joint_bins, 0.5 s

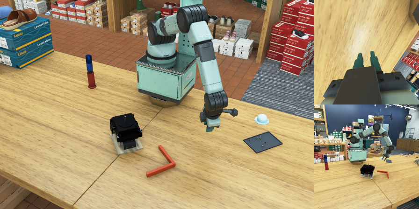R joints -49 56 3 90 9 58 97, 255 339 105, -38 -20 -90, -71 -56 43, 24. Camera 1320 670 973, -72 -40 -57, -48 88 0

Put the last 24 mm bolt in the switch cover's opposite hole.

137 153 164 100 141 135 82 65
